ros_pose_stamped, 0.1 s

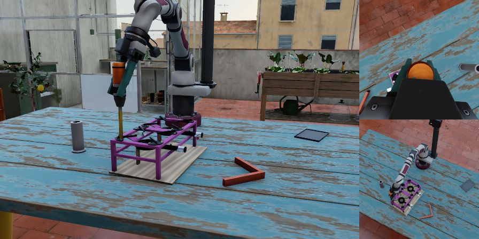R 607 -32 242, 37 -24 -90, -54 -84 1, 34. Camera 1343 339 364, -94 -25 -24, -26 97 1
pose: {position: {x: 0.6074, y: -0.0318, z: 0.2420}, orientation: {x: 0.935, y: -0.274, z: 0.215, w: 0.067}}
gripper: {position: 0.0344}

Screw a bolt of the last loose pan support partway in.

pose: {position: {x: 0.6072, y: -0.0317, z: 0.2529}, orientation: {x: 0.935, y: -0.274, z: 0.215, w: 0.067}}
gripper: {position: 0.0001}
